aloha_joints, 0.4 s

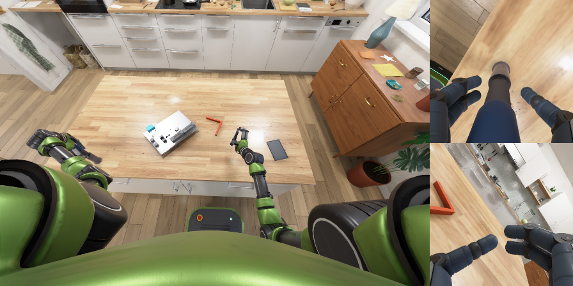R joints -6 -9 97 33 -37 -4, 619 -122 149, 99 12 3, 4 -49 87, 8, tips 0 -13 130, 12 12 130, -12 12 131. L joints 60 39 55 19 -60 147, 440 788 123, -4 0 -100, 85 52 -3, 55, tips 0 36 146, 12 -36 146, -12 -36 147. Torso joints 647. Base. Camera 100 5 876, 50 2 -87, 4 -100 0
[1.045, 0.685, 0.956, 0.329, -1.048, 2.560, 0.44, 0.000, 0.036, 0.146, 0.012, -0.036, 0.146, -0.012, -0.036, 0.147, -0.111, -0.155, 1.695, 0.568, -0.654, -0.061, 0.06, 0.000, -0.013, 0.130, 0.012, 0.012, 0.130, -0.012, 0.012, 0.131, 0.647, 0.000, 0.000, 0.000]

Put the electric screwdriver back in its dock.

[1.046, 0.690, 1.090, 0.308, -1.180, 2.608, 0.44, 0.000, 0.037, 0.146, 0.012, -0.036, 0.146, -0.012, -0.036, 0.147, -0.111, -0.155, 1.695, 0.568, -0.655, -0.062, 0.06, 0.000, -0.013, 0.129, 0.012, 0.012, 0.130, -0.012, 0.012, 0.131, 0.648, 0.000, 0.000, 0.000]
